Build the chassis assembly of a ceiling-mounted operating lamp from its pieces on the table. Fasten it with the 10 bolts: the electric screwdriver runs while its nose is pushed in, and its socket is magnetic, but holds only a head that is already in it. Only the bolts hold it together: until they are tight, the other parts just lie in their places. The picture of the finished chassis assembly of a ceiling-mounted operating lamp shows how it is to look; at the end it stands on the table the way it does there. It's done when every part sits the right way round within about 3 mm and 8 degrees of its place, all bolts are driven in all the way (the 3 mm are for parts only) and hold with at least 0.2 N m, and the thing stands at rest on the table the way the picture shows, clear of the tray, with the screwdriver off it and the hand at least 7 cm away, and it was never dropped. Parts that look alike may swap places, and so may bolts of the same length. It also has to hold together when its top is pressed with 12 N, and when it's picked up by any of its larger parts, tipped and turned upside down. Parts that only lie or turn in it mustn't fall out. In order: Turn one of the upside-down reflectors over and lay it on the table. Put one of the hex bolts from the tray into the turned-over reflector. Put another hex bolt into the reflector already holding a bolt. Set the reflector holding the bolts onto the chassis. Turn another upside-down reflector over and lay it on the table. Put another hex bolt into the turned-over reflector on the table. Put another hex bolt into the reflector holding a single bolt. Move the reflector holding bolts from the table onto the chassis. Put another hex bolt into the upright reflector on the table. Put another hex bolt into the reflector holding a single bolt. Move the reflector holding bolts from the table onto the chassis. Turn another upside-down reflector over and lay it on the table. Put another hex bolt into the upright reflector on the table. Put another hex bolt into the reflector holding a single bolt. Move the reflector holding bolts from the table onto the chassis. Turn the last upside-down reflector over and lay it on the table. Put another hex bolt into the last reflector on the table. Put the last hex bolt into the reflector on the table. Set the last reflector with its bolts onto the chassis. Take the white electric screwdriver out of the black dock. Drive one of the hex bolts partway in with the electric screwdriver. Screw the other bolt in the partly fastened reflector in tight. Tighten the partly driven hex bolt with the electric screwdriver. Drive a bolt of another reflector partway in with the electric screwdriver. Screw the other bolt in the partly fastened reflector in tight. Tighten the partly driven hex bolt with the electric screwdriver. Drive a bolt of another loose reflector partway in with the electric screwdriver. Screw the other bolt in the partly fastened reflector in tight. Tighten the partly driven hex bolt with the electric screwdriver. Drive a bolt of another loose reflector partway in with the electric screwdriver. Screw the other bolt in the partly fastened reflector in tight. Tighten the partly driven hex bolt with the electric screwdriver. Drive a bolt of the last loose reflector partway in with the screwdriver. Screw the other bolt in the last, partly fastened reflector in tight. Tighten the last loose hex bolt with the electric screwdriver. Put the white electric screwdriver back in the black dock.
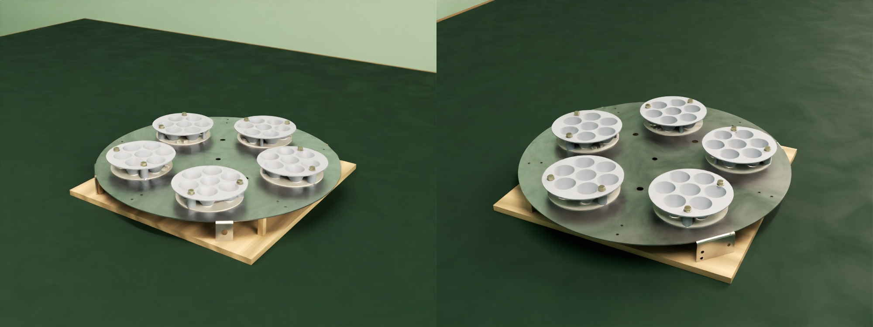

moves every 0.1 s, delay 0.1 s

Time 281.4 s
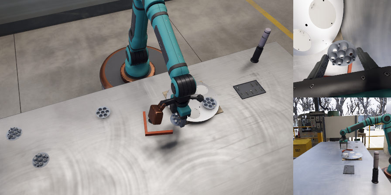C551 R536744414501600500532500405074

R453505480499516501500
R462508484500513501500
R471512488500510500500
R484513493
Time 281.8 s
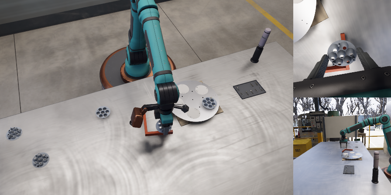C551 R521746407500600499514499401074

R492511497
R497506500
hold
hold
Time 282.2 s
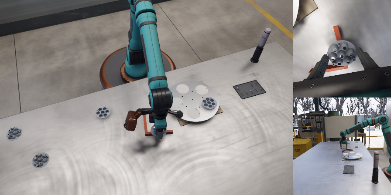C551 R518750405500600499511499401074

R500498501500501500500
hold
hold
hold
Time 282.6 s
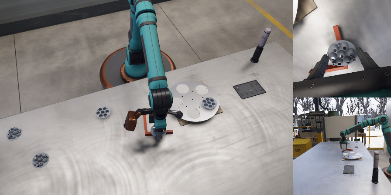C551 R518750405500600499510499400074

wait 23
R500499501500500500508
R500501501
R500504501
R501507500
R501508500
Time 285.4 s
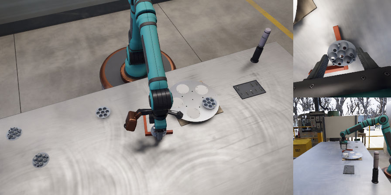C551 R518752405500600500510500400074

R501506500
R500504500500500499500
R500503501500500496500
R500503501500500491500
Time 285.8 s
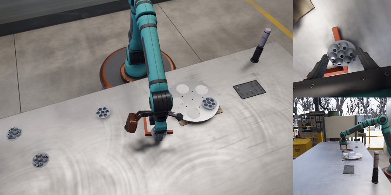C551 R518754405502600500510499400075

R500502501501500486500
R500502501502500483500
R500502501502500481500
R500501501502500481500
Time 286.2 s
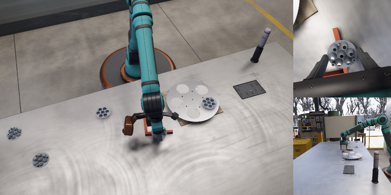C551 R519755405520598502510499401075

R500501500502500481500
R500500500501500481500
R500500500501500482500
R499499501501500484500
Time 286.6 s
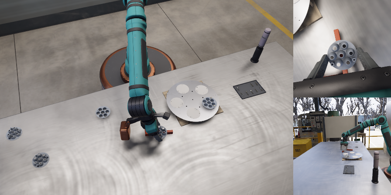C551 R519755405542590504510499400075

R500499501501500488500
R499496501
R500486500
R498479496499500504500
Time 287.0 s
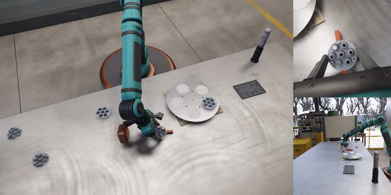C551 R519754405552585504510499400074

R495481491499500510500
R492489486499500516500
R490495482499500520500
R489496481498500522500
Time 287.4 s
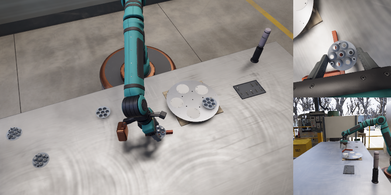C551 R516749401537593503510500400074

R489496481497500522500
R489495481497500522500
R488495480497500522500
R488495480498500522500
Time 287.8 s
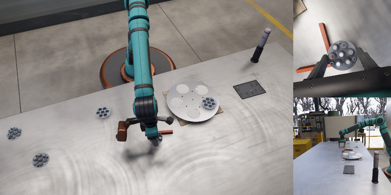C551 R512748393511599500510499401074

R488495480498500522500
R489496481498500522500
R489498483498500522500
R490499485498500522500
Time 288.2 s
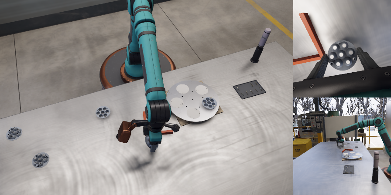C551 R508746386484599498510500401074

R490501485498500523500
R491501486497500523500
R492502486497500522500
R492501486497500522500
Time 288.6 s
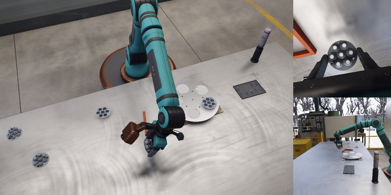C551 R505747381458591495510499401074

R492500486498500522500
R491500486498500522500
R492499486498499522500
R492499486498500522500
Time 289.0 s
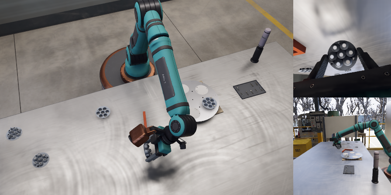C551 R503748375435576493511500401074

R492499486498500522500
R493499487498500522500
R494499488498500520500
R495500490498500517500
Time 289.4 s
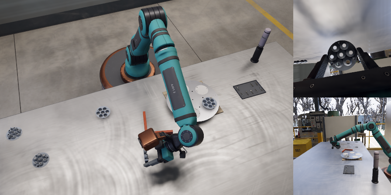C551 R500748370418556491511500401074

R496504493499500512500
R497507496499500508500
R500506498500500503500
R503504500500500499500
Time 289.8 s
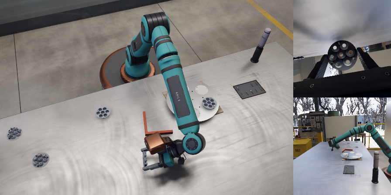C551 R500750368412546491510500401074

R507503501500500496500
R510504501500499495500
R513503502500499493500
R515503502501500490500
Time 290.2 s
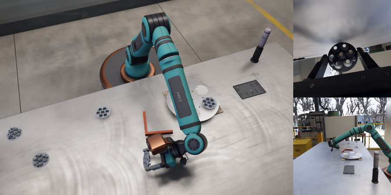C551 R503751368414550491511500401075

R516502503501500486500
R515502503501500484500
R512501502501500484500
R509501502501500486500
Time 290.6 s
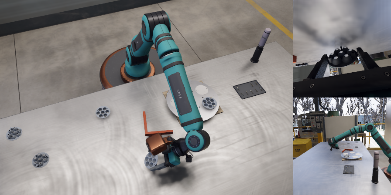C551 R509752369424564491511500401075

R507501501501500487500
R507501502501500486500
R509502502502500483500
R510503502502500480500
